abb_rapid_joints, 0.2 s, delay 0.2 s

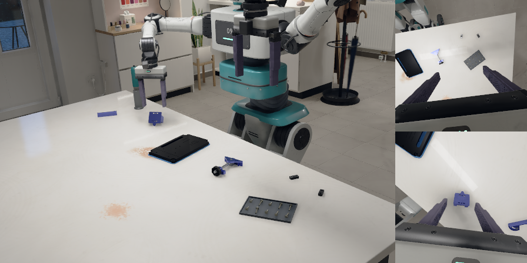R joints 94 68 -102 125 -94 82 18, 364 -281 98, 0 0 -100, 63 -78 0, 82. L joints -21 129 29 80 126 -98 10, 434 438 369, 0 0 -100, 0 100 0, 128. Torso joints 329. Base. Camera 1251 1300 703, -53 -76 -38, -80 59 -6
T_ROB_R: MoveAbsJ [93.8,68.0,-101.8,124.9,-93.6,82.3,18.1], vmax, fine, tool0;
T_ROB_R: g_MoveTo 82.0;
T_ROB_L: MoveAbsJ [-21.2,129.3,29.1,80.5,125.7,-97.5,10.1], vmax, fine, tool0;
T_ROB_L: g_MoveTo 128.0;
Set_torso [328.7];
Set_base [0.0,0.0,0.0];

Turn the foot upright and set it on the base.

T_ROB_R: MoveAbsJ [91.8,68.0,-104.3,124.2,-96.7,79.1,17.0], vmax, fine, tool0;
T_ROB_L: MoveAbsJ [-21.2,128.8,28.9,81.2,125.4,-97.0,10.4], vmax, fine, tool0;
Set_torso [333.3];
Set_base [-0.1,0.0,0.0];
